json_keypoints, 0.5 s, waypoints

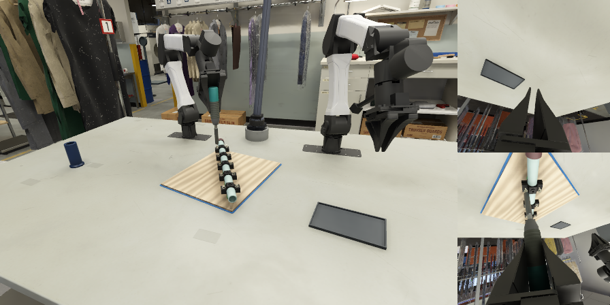R 243 -78 182, 56 46 -69, -64 77 0, 31. L 312 402 128, 40 14 -91, -32 95 0, 12. Camera 971 268 381, -84 -35 -41, -37 93 -4
{"right": {"points": [175.5, -133.6, 264.5, 259.3, -98.0, 182.3, 227.2, -58.9, 182.1]}, "left": {"points": [264.2, 386.1, 236.9, 307.3, 417.7, 128.2, 317.4, 387.3, 128.1]}}

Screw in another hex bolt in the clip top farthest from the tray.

{"right": {"points": [175.2, -134.2, 270.9, 255.8, -94.5, 188.8, 230.1, -63.2, 188.6]}, "left": {"points": [264.5, 386.0, 236.7, 307.5, 417.8, 128.1, 317.8, 386.9, 128.0]}}
